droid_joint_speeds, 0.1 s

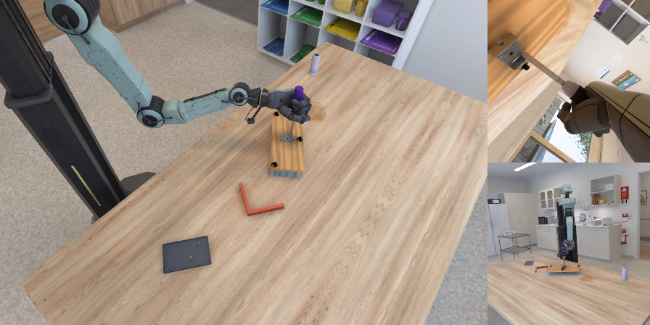R joints 20 13 97 -22 -27 -70, 718 -319 209, 40 -92 -6, 91 40 -5, 0, tips 44 76 123, 27 49 77, 7 48 77, -13 45 71. Torso joints 596. Base. Camera 229 -986 945, 21 59 -78, 94 -34 0

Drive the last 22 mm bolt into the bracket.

[-0.01, -0.01, -0.05, -0.12, 0.09, 0.07, 1.00, 0.000, 0.000, 0.000, 0.000, 0.000, 0.000, 0.000, 0.000, 0.000, 0.000, 0.000, 0.000, -0.001, 0.000, 0.000, 0.00]
